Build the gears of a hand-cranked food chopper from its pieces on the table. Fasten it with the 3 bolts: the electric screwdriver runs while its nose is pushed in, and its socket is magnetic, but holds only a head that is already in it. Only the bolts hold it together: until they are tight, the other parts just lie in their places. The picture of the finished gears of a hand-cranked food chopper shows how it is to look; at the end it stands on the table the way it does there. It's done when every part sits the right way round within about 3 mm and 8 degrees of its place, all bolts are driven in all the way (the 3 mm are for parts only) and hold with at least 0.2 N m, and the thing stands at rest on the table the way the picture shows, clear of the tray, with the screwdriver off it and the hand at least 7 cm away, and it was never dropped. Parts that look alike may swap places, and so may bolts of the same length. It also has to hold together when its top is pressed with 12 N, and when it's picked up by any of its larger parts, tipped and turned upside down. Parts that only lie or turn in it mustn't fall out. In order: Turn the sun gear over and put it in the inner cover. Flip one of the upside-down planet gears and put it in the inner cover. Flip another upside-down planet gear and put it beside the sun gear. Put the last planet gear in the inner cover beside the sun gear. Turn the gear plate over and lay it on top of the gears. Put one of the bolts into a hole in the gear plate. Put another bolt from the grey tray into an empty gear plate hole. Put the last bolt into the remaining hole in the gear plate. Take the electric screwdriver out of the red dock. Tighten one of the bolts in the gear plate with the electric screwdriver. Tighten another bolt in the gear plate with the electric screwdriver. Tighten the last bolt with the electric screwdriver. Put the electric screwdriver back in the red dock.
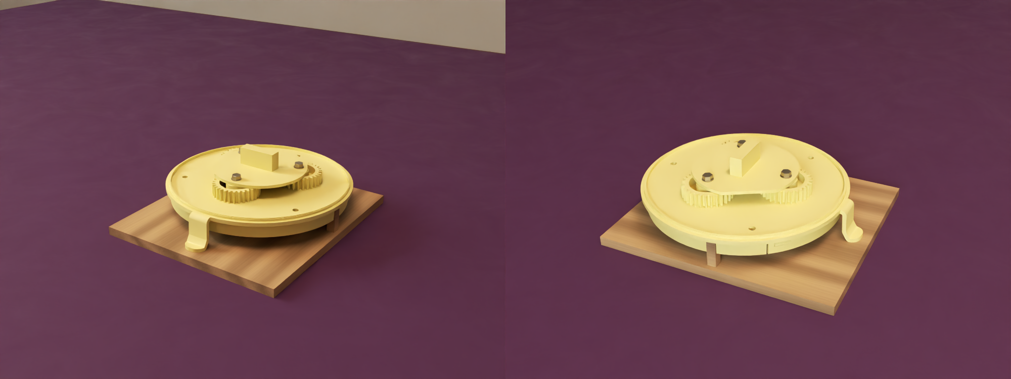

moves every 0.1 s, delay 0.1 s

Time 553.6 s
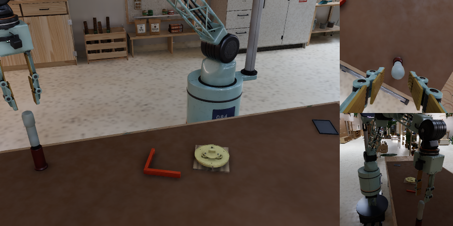C530 R376618467501600501419501441056e464505540

R499506500
hold
R500501499500500501500
hold
hold
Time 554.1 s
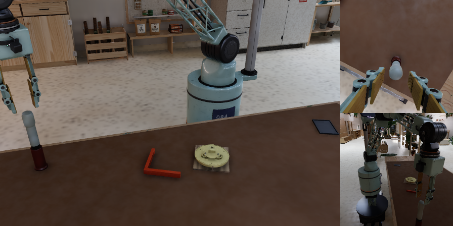C530 R375619467500600501419500441056e464504539

hold
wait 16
R501501500
R500504501
R500508501
R500515501
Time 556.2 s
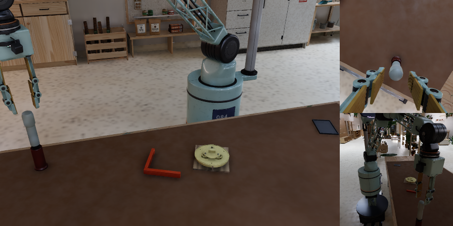C530 R376620467500600501419500441056e465504539

R500521500
R500524501
R500524501
R500519501
R500514500
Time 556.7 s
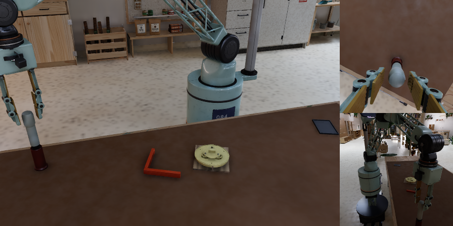C530 R376633468500600501419500441056e462508538

R501508500
R501504500
R500501500
R499500500500500500468
hold
